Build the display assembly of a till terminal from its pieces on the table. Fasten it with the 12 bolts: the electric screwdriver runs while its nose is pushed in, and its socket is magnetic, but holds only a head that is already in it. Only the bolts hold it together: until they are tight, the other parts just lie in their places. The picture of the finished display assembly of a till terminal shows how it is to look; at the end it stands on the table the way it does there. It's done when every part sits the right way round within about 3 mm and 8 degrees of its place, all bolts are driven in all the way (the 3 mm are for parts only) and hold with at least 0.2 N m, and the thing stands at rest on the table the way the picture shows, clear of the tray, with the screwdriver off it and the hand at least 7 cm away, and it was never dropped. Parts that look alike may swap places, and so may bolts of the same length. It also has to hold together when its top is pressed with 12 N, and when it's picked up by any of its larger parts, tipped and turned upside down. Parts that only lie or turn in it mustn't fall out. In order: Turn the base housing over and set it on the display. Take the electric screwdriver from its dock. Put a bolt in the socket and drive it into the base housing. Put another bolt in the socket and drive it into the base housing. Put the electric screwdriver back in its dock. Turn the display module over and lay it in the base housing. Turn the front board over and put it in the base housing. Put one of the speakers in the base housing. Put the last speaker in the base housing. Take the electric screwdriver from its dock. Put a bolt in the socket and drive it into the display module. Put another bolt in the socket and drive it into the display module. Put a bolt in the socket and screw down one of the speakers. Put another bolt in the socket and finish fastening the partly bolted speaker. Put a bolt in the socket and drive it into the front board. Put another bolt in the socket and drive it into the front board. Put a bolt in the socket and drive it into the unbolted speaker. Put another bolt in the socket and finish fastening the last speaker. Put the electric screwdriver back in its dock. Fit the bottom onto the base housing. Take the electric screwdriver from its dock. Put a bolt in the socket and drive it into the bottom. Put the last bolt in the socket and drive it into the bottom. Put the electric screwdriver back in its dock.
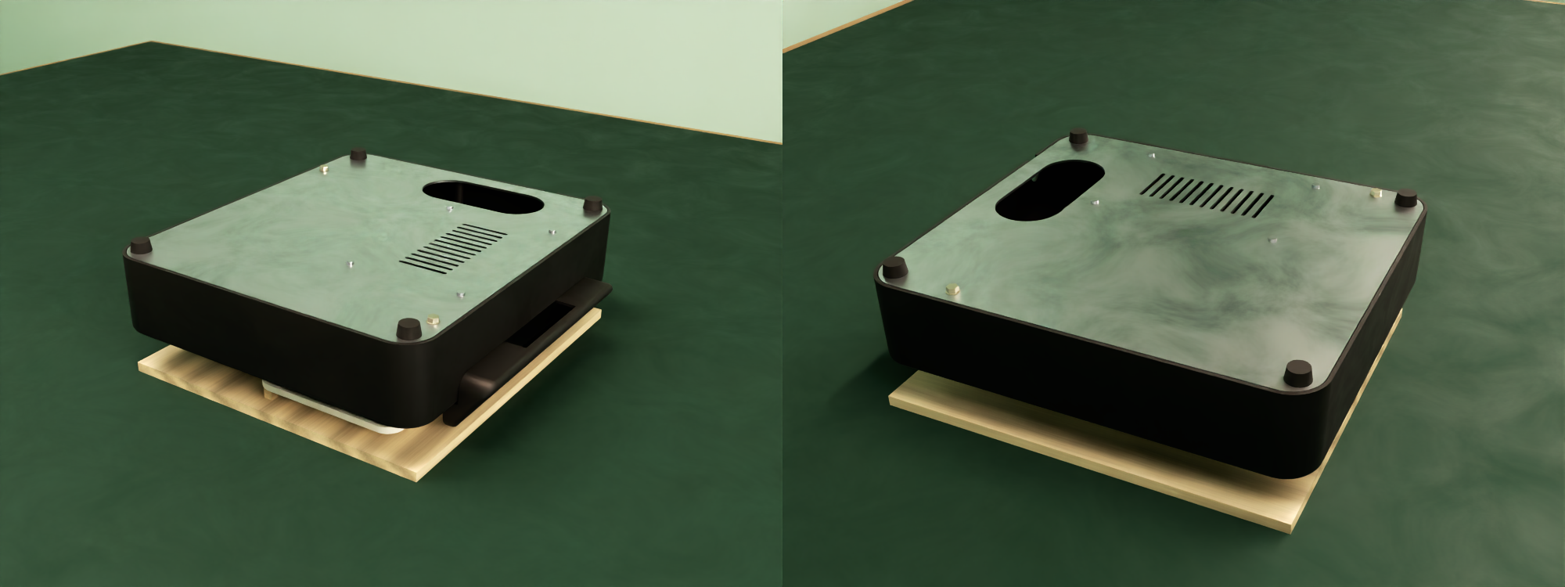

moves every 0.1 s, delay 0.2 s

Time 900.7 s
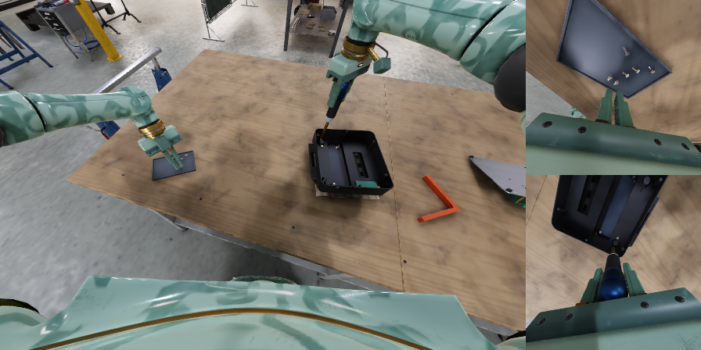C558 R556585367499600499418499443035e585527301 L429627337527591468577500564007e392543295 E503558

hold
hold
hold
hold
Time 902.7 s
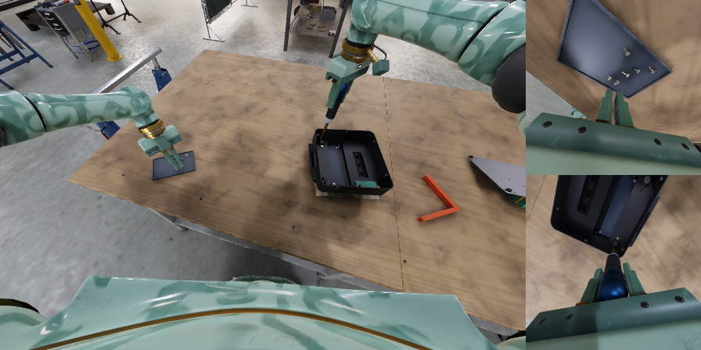C558 R556586367500600500418500443035e585527301 L429627337527591468577500564007e392543295 E503558

R501504500
R501505500
hold
hold
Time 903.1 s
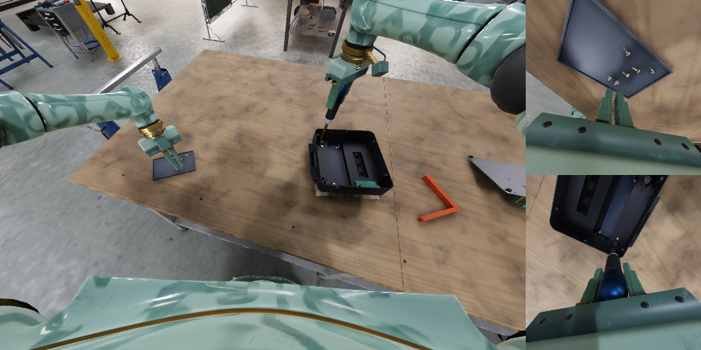C558 R556586367499600499418499443035e585528301 L429627337527591468577500564007e392543295 E503558

R500505500
hold
hold
hold
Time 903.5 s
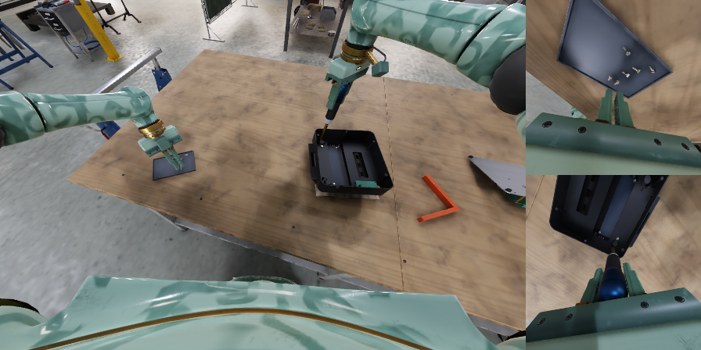C558 R556587367499600499418499443035e585528301 L429627337527591468577500564007e392543295 E503558

hold
hold
hold
hold
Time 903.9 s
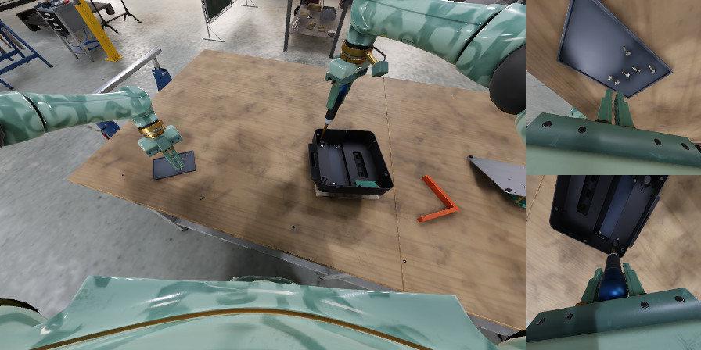C558 R556587367499600499418499443035e585528301 L429627337527591468577500564007e392543295 E503558

hold
hold
hold
Re506526500
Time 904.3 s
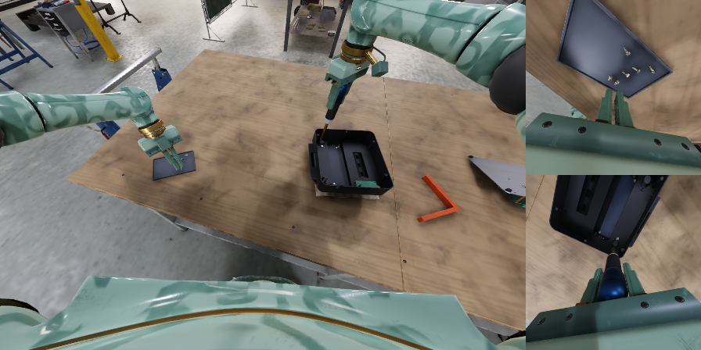C558 R556587367499600499418499443035e585528301 L429627337527591468577500564007e392543295 E503558

hold
R502506500
hold
R500505499
